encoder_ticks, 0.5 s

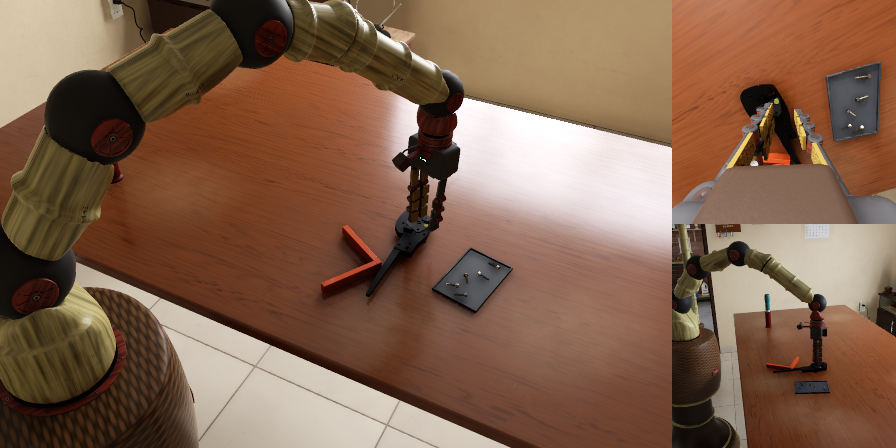R joints -3 38 25 63 0 53 -4, 753 33 68, 0 0 -100, 11 -99 0, 33. Torso joints 148. Base. Camera 56 -720 901, 41 64 -65, 84 -54 0
2019,2482,2329,2766,2046,2655,2006,33,148,0,0,2048

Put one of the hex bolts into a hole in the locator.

2061,2476,2332,2773,2037,2654,2433,14,148,0,0,2048
